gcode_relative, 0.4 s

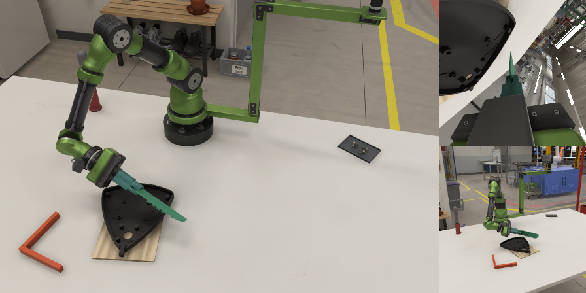R 381 -19 107, 23 91 -34, -66 40 63, 3. Camera 1006 356 878, -72 -18 -67, -24 97 0

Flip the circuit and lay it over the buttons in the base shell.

G91 G1 X-0.2 Y-0.2 Z-15.8 A5.0 B30.4 C-10.8 S0.1
